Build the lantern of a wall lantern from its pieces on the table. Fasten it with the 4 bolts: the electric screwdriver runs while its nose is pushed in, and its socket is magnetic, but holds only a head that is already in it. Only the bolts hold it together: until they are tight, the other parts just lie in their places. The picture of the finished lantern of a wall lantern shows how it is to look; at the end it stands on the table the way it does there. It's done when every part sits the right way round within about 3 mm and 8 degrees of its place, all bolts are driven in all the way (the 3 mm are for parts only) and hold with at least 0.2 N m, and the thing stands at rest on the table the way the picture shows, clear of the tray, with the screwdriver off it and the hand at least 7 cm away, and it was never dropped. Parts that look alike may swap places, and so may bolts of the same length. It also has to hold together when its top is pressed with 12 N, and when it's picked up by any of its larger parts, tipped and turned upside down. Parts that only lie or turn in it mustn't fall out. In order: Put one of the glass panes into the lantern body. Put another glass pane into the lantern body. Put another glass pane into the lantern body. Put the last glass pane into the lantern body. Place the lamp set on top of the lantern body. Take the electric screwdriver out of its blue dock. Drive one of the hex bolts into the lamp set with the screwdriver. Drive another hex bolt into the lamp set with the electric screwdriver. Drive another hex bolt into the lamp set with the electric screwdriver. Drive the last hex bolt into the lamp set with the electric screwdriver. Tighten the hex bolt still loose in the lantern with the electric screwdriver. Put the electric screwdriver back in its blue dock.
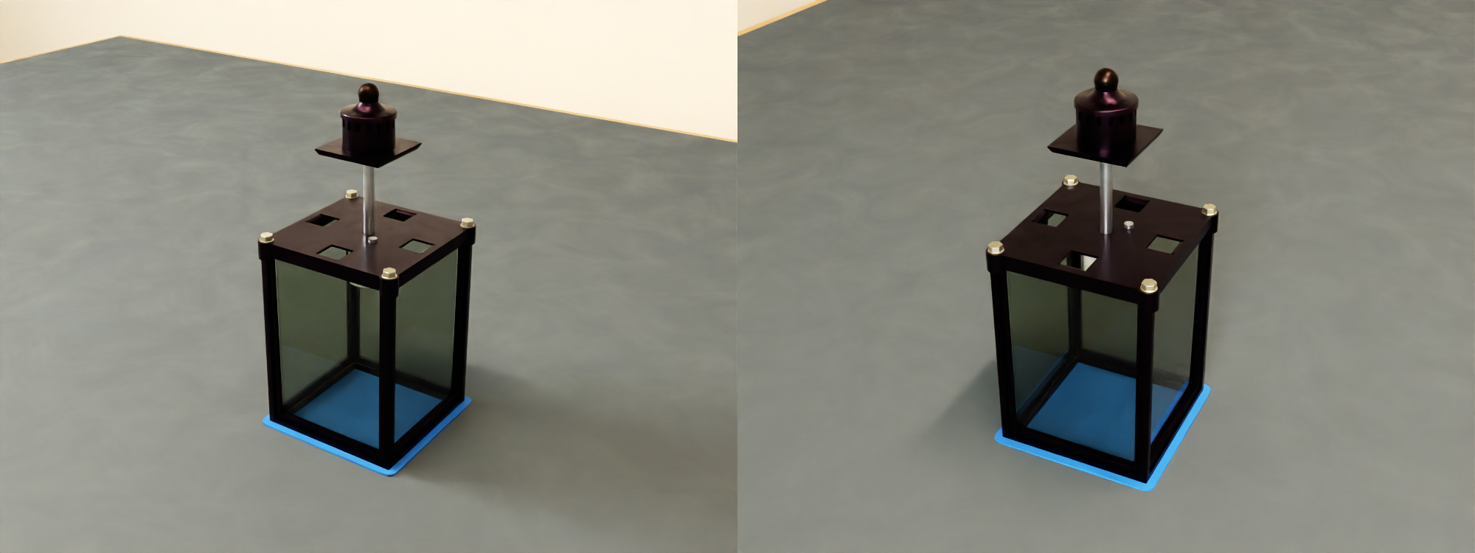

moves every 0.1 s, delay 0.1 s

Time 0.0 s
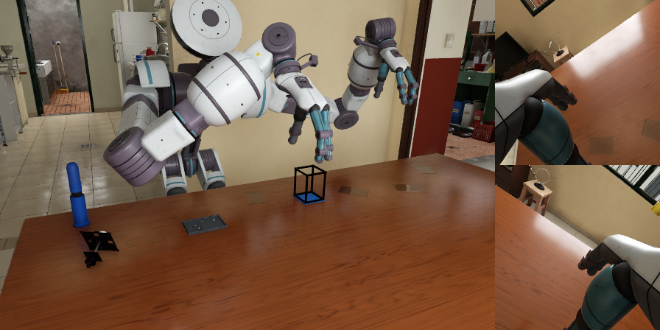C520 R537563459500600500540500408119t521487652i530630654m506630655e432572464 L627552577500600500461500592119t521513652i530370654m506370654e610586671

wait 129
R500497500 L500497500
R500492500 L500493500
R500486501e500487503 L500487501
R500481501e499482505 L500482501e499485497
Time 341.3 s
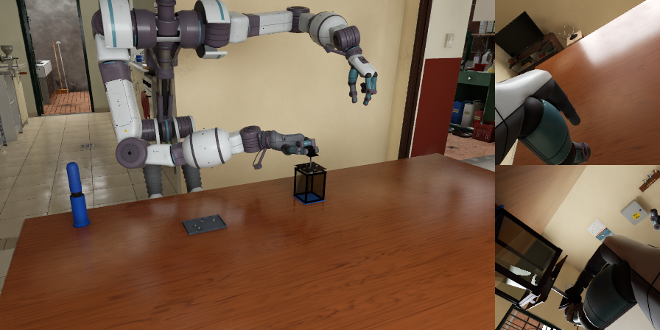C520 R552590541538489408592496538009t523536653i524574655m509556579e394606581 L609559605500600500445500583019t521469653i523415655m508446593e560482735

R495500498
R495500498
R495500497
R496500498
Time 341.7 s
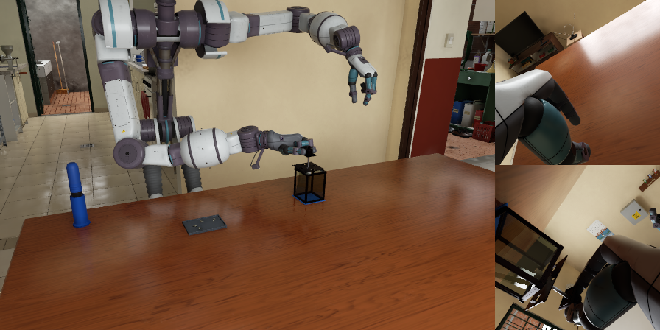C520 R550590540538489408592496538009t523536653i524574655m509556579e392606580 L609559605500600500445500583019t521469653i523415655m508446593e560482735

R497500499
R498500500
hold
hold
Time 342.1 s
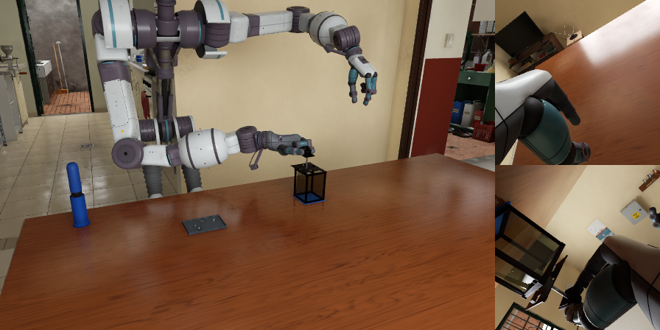C520 R549590539537489408592496538009t523536653i524574655m509556579e391607580 L609559605500600500445500583019t521469653i523415655m508446593e560482735

hold
hold
hold
Rt501513496
hold
hold
hold
Rt501513497
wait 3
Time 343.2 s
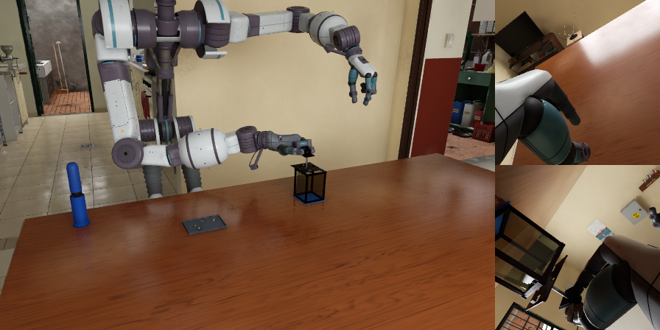C520 R549590540537489408592496538009t523536653i524574655m509556579e391607580 L609559605500600500445500583019t521469653i523415655m508446593e560482735

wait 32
Rt500513497
hold
R499500499499500500500
R498500499t501513497
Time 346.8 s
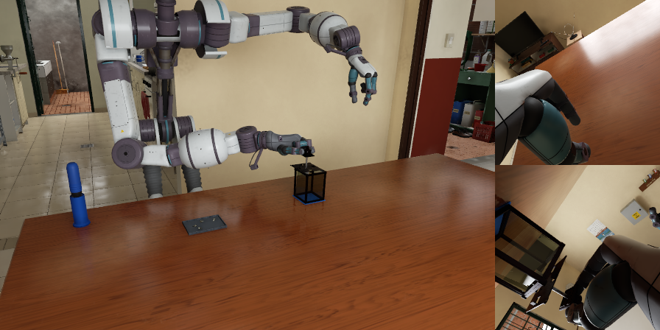C520 R549590540537489408592496538009t522536653i524574655m509556579e391607580 L609559605500600500445500583019t521469653i523415655m508446593e560482735

R498500499
R498500500
R498500500499500501500
R497501500
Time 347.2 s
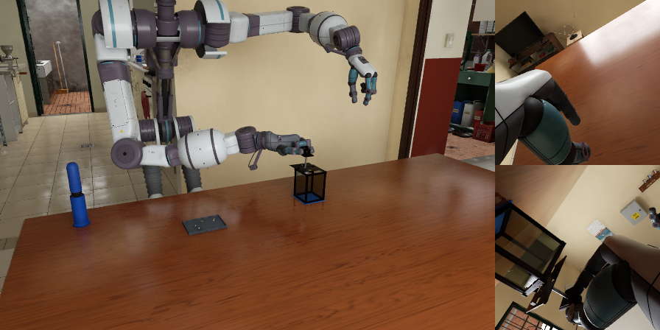C520 R548590539538488408592497538009t522536653i524574655m509556579e390607580 L609559605500600500445500583019t521469653i523415655m508446593e560482735

Rt502513497
R498501499
hold
hold
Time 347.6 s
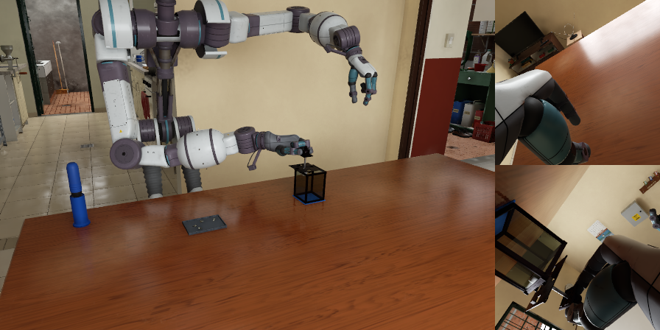C520 R547590539538487408592498538009t522536653i524575655m509556579e389607579 L609559605500600500445500583019t521469653i523415655m508446593e560482735

hold
hold
hold
hold
hold
hold
hold
R500499500499500500500
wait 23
Rt500513497
hold
hold
hold
Ri502487496
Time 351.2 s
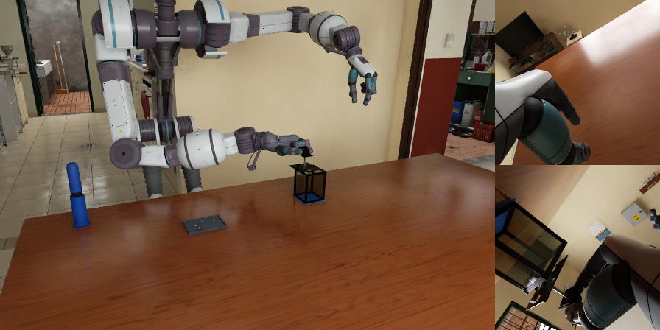C520 R547590539538487408592498538008t522536653i524575655m509556579e389607579 L609559605500600500445500583019t521469653i523415655m508446593e560482735

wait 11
R499500500
hold
R499500499
R498500499
hold
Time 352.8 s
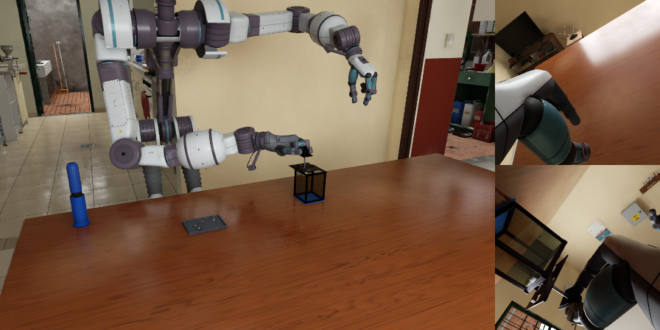C520 R547590539538487408592498538008t523536653i524575655m509556579e389607579 L609559605500600500445500583019t521469653i523415655m508446593e560482735

R499499500
hold
hold
hold
hold
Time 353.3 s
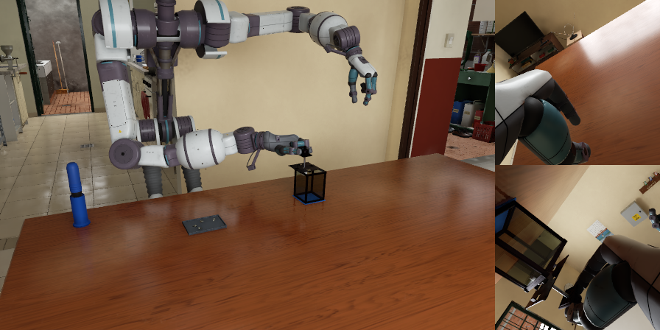C520 R547590539538487408592498538008t523536653i524575655m509556579e389607579 L609559605500600500445500583019t521469653i523415655m508446593e560482735

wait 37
Rt499512496
hold
hold
hold
hold
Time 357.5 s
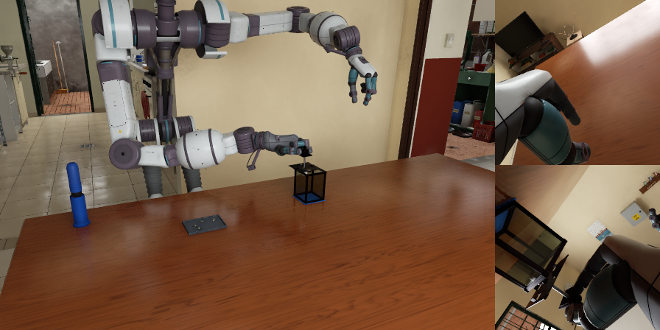C520 R547590539538487408592498538008t523536653i524575655m509556579e389607579 L609559605500600500445500583019t521469653i523415655m508446593e560482735

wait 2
R500500500t499512497
R501500501e502499497
R502500501
R503500501
R503499501
R503499501
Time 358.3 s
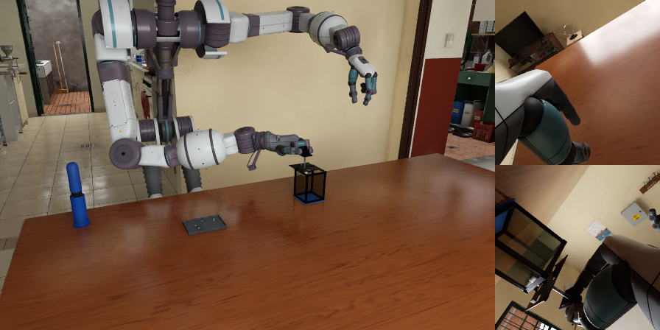C520 R547590539538487408592498538008t522536653i524575655m509556579e389607579 L609559605500600500445500583019t521469653i523415655m508446593e560482735

R504499501
R505500502t501512497
R506500503
R506500504
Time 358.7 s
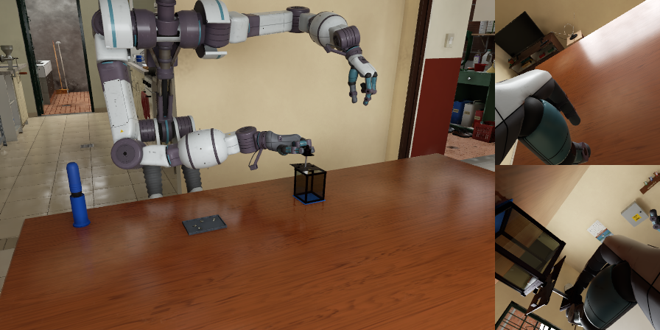C520 R549590540538486408592498538008t521536653i524575655m509556579e391606579 L609559605500600500445500583019t521469653i523415655m508446593e560482735

R507499504
R507500504t502512497
R506500502502500499500
R504500501504500499500
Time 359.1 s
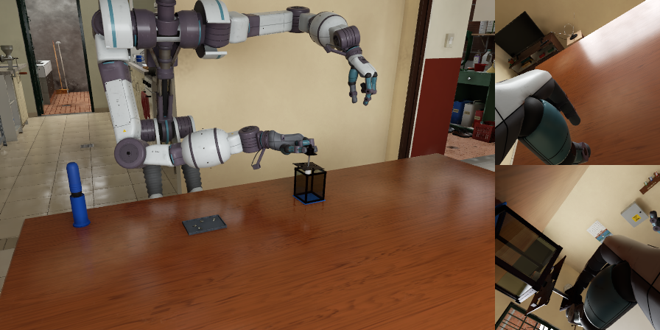C520 R551590541538486408592498538008t521536653i524575655m509556579e394606580 L609559605500600500445500583019t521469653i523415655m508446593e560482735

R502499500505500498500
R501498500505500498500
R500499500504500498500
R500499500503500499500
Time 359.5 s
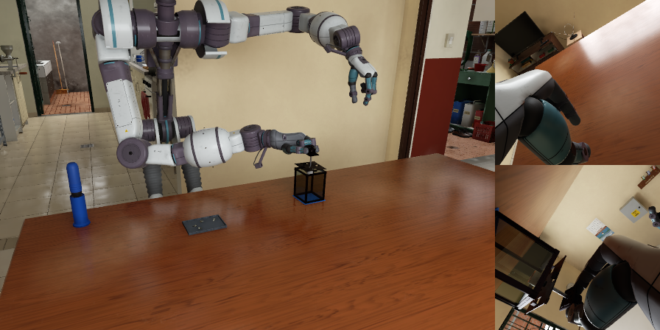C520 R552590541537491408592494538008t522536653i524575655m509556579e395606582 L609559605500600500445500583019t521469653i523415655m508446593e560482735

hold
Rt502512497
hold
hold
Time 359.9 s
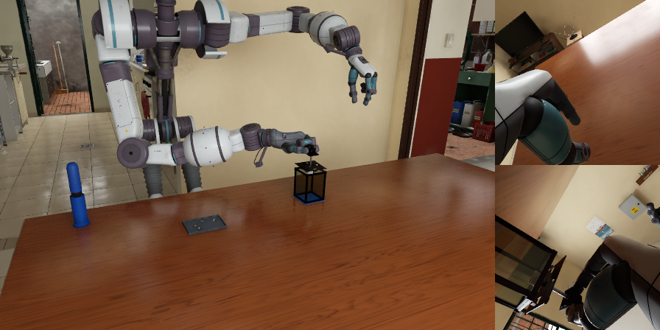C520 R552590541537493407592492538008t522536653i524575655m509556579e395607582 L609559605500600500445500583019t521469653i523415655m508446593e560482735

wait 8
Rt502512497
hold
hold
hold
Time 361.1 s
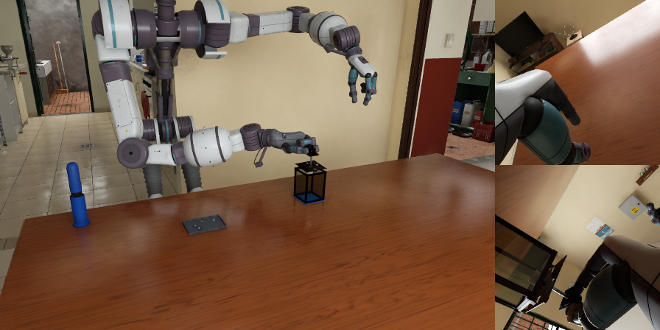C520 R552590541537493407592492538009t522536653i524575655m509556579e395607582 L609559605500600500445500583019t521469653i523415655m508446593e560482735

hold
hold
hold
hold
hold
hold
hold
hold
hold
hold
hold
Rt502512497
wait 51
R500500500501499499500
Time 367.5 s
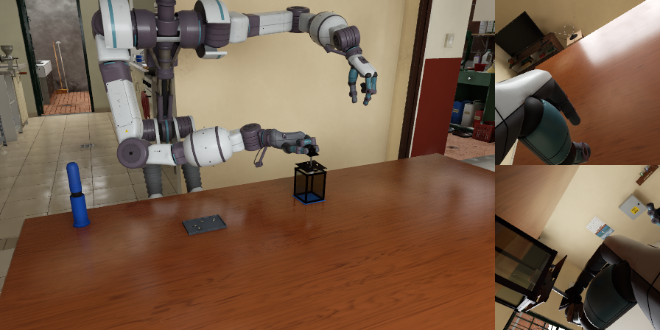C520 R552590541537493407592492538009t523536653i524575655m509556579e395607582 L609559605500600500445500583019t521469653i523415655m508446593e560482735

R500500500501499497500
R500500499501498497500
R500501500501498498500
hold
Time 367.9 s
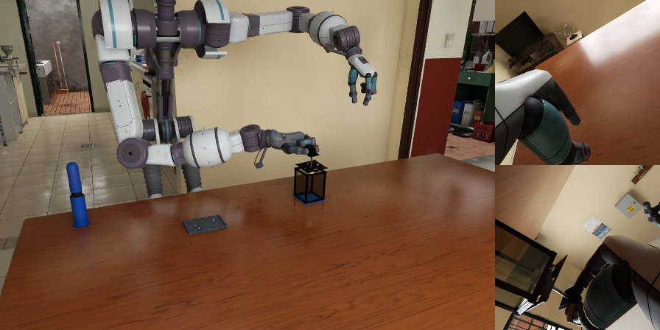C520 R553590541539494408591489539009t523536653i524575655m509556579e395607583 L609559605500600500445500583019t521469653i523415655m508446593e560482735

R500500500501500499500
hold
hold
hold
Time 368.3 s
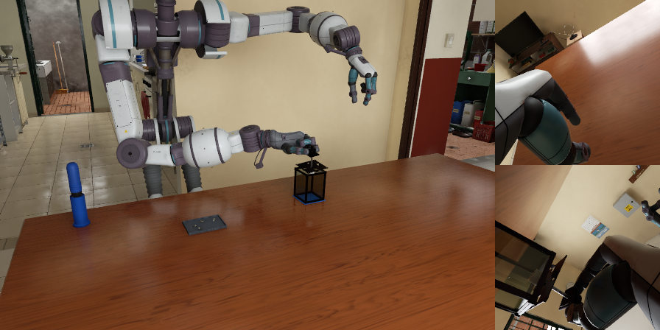C520 R553590541539494408591487539009t523536653i524575655m509556579e394607583 L609559605500600500445500583019t521469653i523415655m508446593e560482735

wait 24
Ri502486495
hold
hold
Ri501487496
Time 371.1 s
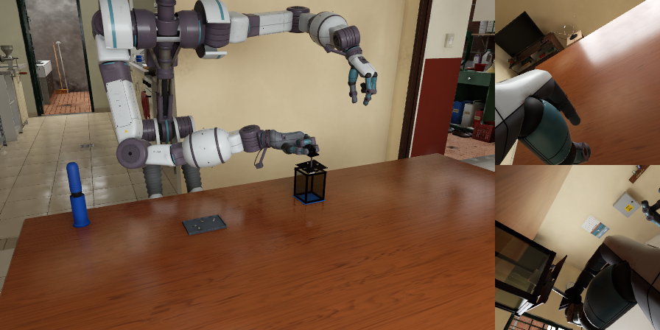C520 R553590541539494408591487539009t523536653i525574655m509556579e394607583 L609559605500600500445500583019t521469653i523415655m508446593e560482735

hold
hold
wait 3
R500501500
R500502500
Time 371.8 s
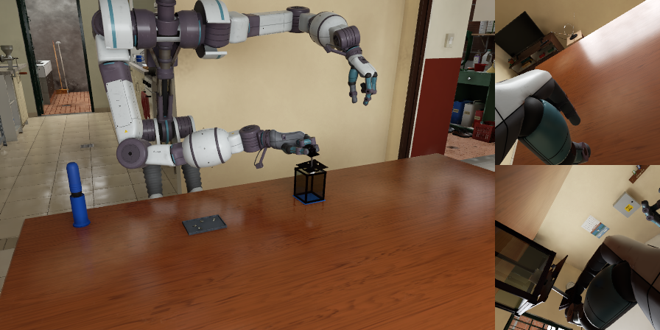C520 R553590541539494408591487539009t523536653i524574655m509556579e394607583 L609559605500600500445500583019t521469653i523415655m508446593e560482735

R500503500
hold
hold
hold
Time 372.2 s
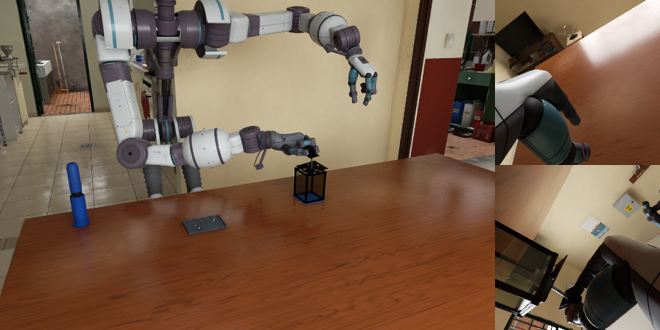C520 R553591541539494408591487539009t523536653i524574655m509556579e394607584 L609559605500600500445500583019t521469653i523415655m508446593e560482735

R500500500
hold
hold
Rt501512497
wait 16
Rt500512497
hold
hold
Rt501512497
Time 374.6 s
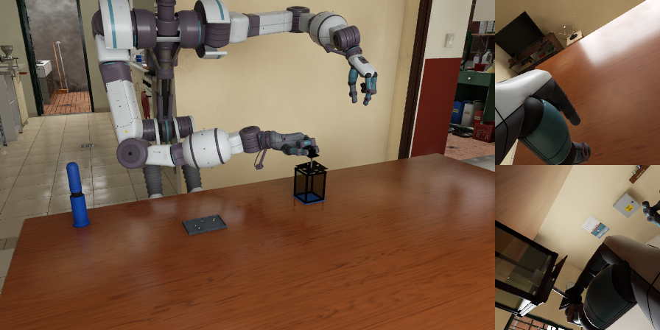C520 R553591541539494408591487539009t522536653i524574655m509556579e394607584 L609559605500600500445500583019t521469653i523415655m508446593e560482735

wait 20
R500500500499500501500
R500500499499501503500
hold
R500500498500501503500
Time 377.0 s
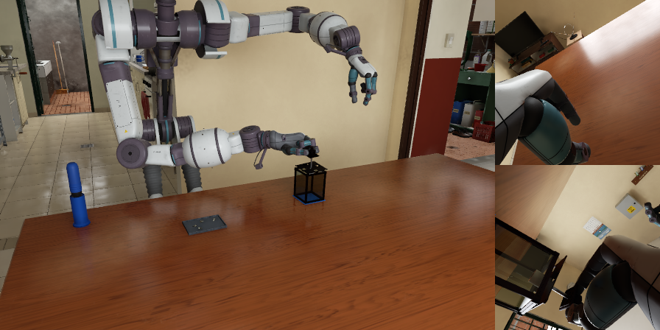C520 R553591541538494408592490539009t522536653i524574655m509556579e394607583 L609559605500600500445500583019t521469653i523415655m508446593e560482735

R499500498
R499499497
R499500497
hold
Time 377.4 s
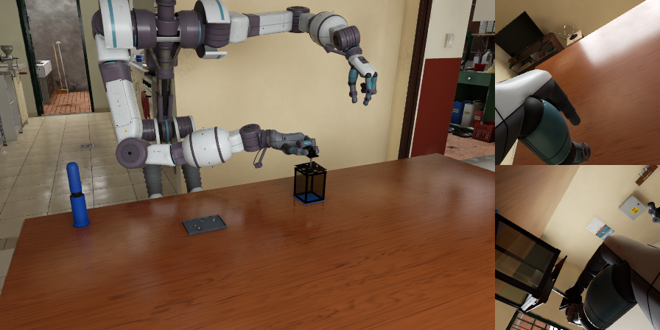C520 R552591540538495408592492538009t522536653i524574655m509556579e395606581 L609559605500600500445500583019t521469653i523415655m508446593e560482735

hold
R500500499
hold
hold
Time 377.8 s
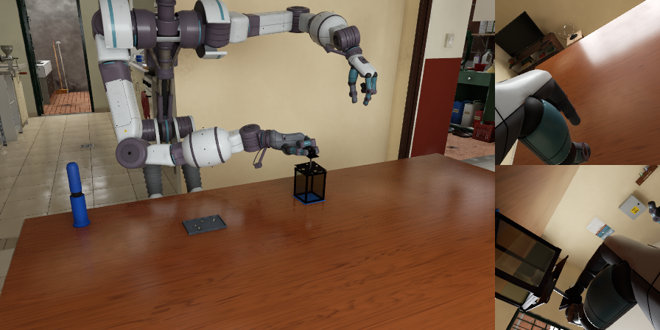C520 R552591539538495408592492538009t522536653i524574655m509556579e394606581 L609559605500600500445500583019t521469653i523415655m508446593e560482735

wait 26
Rt502512497
hold
hold
hold
hold
hold
hold
Rt501512497
hold
hold
hold
hold
hold
hold
hold
hold
R500500501
R499500502
hold
R499500502e499499498
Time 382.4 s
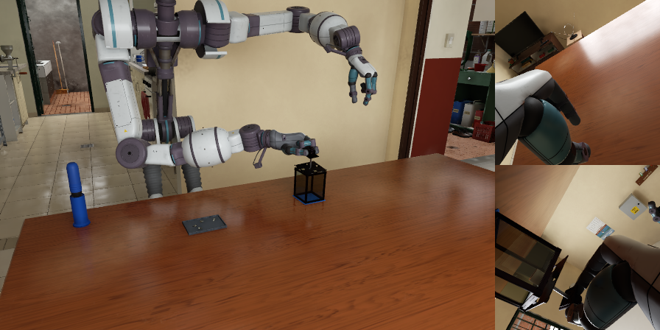C520 R552591540538495408592492538009t522536653i524574655m509556579e394606581 L609559605500600500445500583019t521469653i523415655m508446593e560482735

hold
R499500501
hold
hold
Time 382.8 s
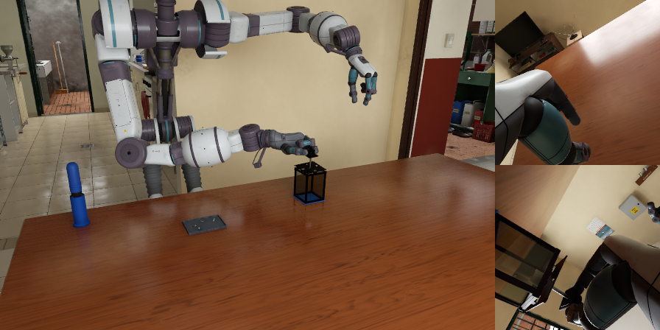C520 R552590540538495408592492538009t522536653i524574655m509556579e394606581 L609559605500600500445500583019t521469653i523415655m508446593e560482735

R500499500
R500498500
hold
R501499500
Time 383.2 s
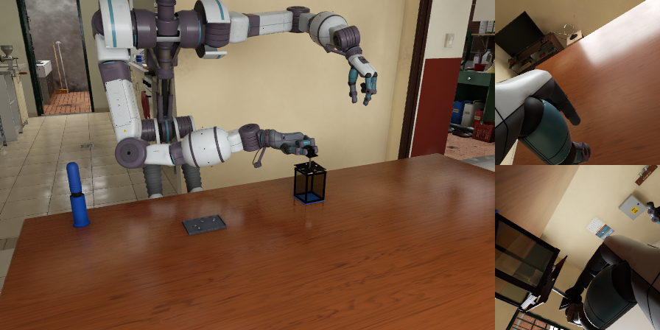C520 R552590540538495408592492538009t522536653i524574655m509556579e394606581 L609559605500600500445500583019t521469653i523415655m508446593e560482735

hold
R502499501
R502500501
R503500502
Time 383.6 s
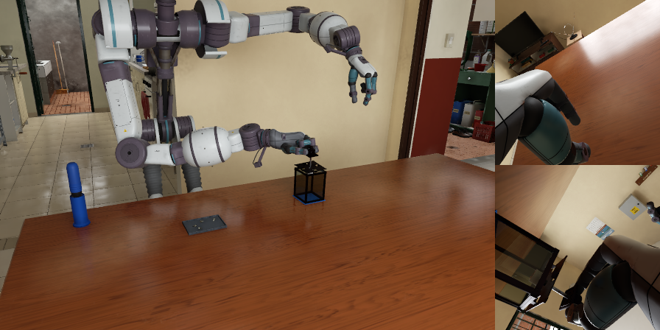C520 R552590540538495408592492538009t522536653i524574655m509556579e394606581 L609559605500600500445500583019t521469653i523415655m508446593e560482735

hold
R502500501
hold
hold
